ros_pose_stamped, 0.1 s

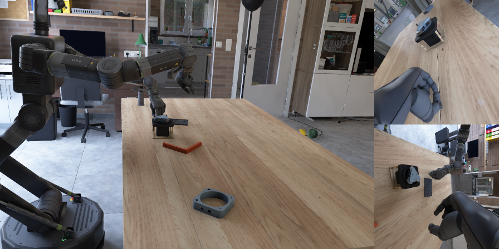R 679 -201 251, 56 18 -81, -43 90 -10, 11, tips 15 29 125, 15 66 125, 6 43 74, -10 40 66, -22 39 60. L 562 151 12, 2 0 -100, -33 95 -1, 0, tips 18 -41 105, 19 -55 107, 7 -44 65, -10 -42 58, -22 -41 53. Base. Camera 368 -1547 536, 21 93 -31, 98 -20 5
right_pose: {position: {x: 0.6793, y: -0.2007, z: 0.2509}, orientation: {x: -0.224, y: 0.924, z: 0.023, w: 0.309}}
right_gripper: {position: 0.0109}
right_thumb: {thumb_x: 0.0152, thumb_y: 0.0286, thumb_z: 0.1247}
right_index: {index_x: 0.0154, index_y: 0.0658, index_z: 0.1255}
right_middle: {middle_x: 0.0064, middle_y: 0.0433, middle_z: 0.0743}
right_ring: {ring_x: -0.0104, ring_y: 0.0405, ring_z: 0.0661}
right_little: {little_x: -0.0216, little_y: 0.0390, little_z: 0.0595}
left_pose: {position: {x: 0.5621, y: 0.1506, z: 0.0115}, orientation: {x: -0.165, y: 0.986, z: -0.001, w: 0.010}}
left_gripper: {position: 0.0000}
left_thumb: {thumb_x: 0.0179, thumb_y: -0.0406, thumb_z: 0.1054}
left_index: {index_x: 0.0188, index_y: -0.0545, index_z: 0.1072}
left_middle: {middle_x: 0.0068, middle_y: -0.0439, middle_z: 0.0653}
left_ring: {ring_x: -0.0099, ring_y: -0.0423, ring_z: 0.0583}
left_little: {little_x: -0.0218, little_y: -0.0411, little_z: 0.0529}
base: {forward: 0.0000, left: 0.0000, turn_left: 0.000}

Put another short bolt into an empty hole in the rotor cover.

right_pose: {position: {x: 0.6792, y: -0.2011, z: 0.2507}, orientation: {x: -0.223, y: 0.924, z: 0.023, w: 0.309}}
right_gripper: {position: 0.0111}
right_thumb: {thumb_x: 0.0153, thumb_y: 0.0286, thumb_z: 0.1247}
right_index: {index_x: 0.0153, index_y: 0.0655, index_z: 0.1254}
right_middle: {middle_x: 0.0064, middle_y: 0.0434, middle_z: 0.0745}
right_ring: {ring_x: -0.0105, ring_y: 0.0402, ring_z: 0.0659}
right_little: {little_x: -0.0210, little_y: 0.0389, little_z: 0.0594}
left_pose: {position: {x: 0.5610, y: 0.1353, z: 0.0374}, orientation: {x: -0.148, y: 0.988, z: -0.005, w: 0.051}}
left_thumb: {thumb_x: 0.0179, thumb_y: -0.0419, thumb_z: 0.1049}
left_index: {index_x: 0.0189, index_y: -0.0527, index_z: 0.1059}
left_middle: {middle_x: 0.0068, middle_y: -0.0439, middle_z: 0.0673}
left_ring: {ring_x: -0.0099, ring_y: -0.0413, ring_z: 0.0591}
left_little: {little_x: -0.0207, little_y: -0.0401, little_z: 0.0539}
base: {forward: 0.0001, left: -0.0002, turn_left: 0.000}
